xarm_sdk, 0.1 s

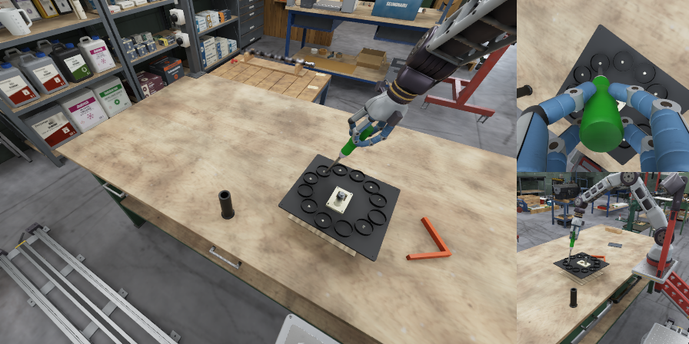R 823 222 278, 1 27 -96, 51 -83 -23, 11, tips 21 -14 144, 18 13 145, -18 4 141, -18 -5 142. Base. Head 30 48. Camera 248 229 684, 58 33 -74, 50 -87 0
arm.set_servo_cartesian([822.6, 221.6, 277.9, -166.8, -8.5, 29.8])
arm.set_gripper_position(76)
arm.move_thumb(20.6, -14.0, 143.8)
arm.move_index(18.4, 13.3, 144.5)
arm.move_middle(-18.4, 4.2, 141.3)
arm.move_ring(-18.4, -5.5, 142.1)
base.move(0.0, 0.0, 0.0)
head.move(29.7, 48.0)

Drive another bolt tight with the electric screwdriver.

arm.set_servo_cartesian([822.6, 221.5, 278.9, -166.8, -8.5, 29.7])
arm.set_gripper_position(0)
arm.move_thumb(17.9, 11.9, 128.8)
arm.move_index(18.4, -26.0, 118.3)
arm.move_middle(-18.4, -25.0, 119.6)
arm.move_ring(-18.4, 25.1, 119.4)
